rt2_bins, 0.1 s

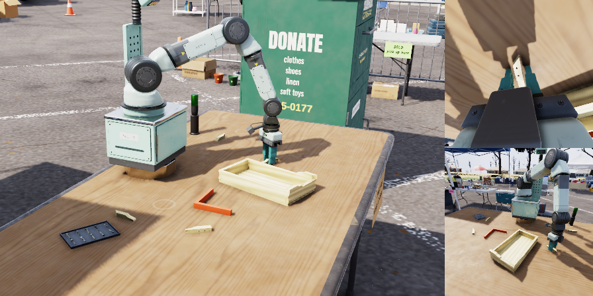R 392 270 15, 0 0 -100, 80 -60 0, 28. Camera 987 -1631 770, -37 87 -34, 92 39 2

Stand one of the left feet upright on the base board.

0 128 128 128 128 128 128 179
